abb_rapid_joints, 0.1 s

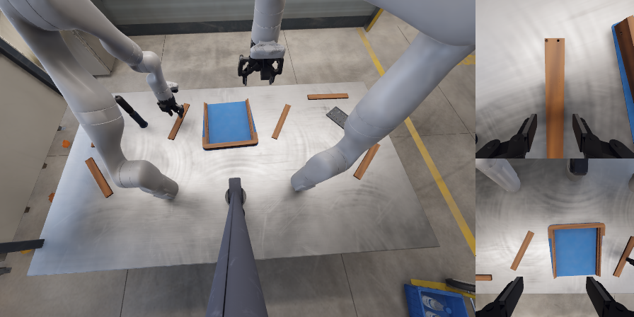R joints 19 10 -21 86 3 85 140, 361 -106 366, 0 0 -100, 0 100 0, 85. L joints 1 33 -2 113 3 34 13, 466 309 68, 0 0 -100, -31 -95 0, 52. Camera -104 -3 800, 36 -2 -93, -6 -100 0
T_ROB_R: MoveAbsJ [19.4,9.5,-20.6,86.0,3.4,85.1,139.9], vmax, fine, tool0;
T_ROB_R: g_MoveTo 85.3;
T_ROB_L: MoveAbsJ [1.0,33.4,-2.4,112.6,2.5,34.1,13.2], vmax, fine, tool0;
T_ROB_L: g_MoveTo 52.4;

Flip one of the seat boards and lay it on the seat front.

T_ROB_L: MoveAbsJ [1.1,36.3,-2.2,113.5,2.7,30.3,13.2], vmax, fine, tool0;
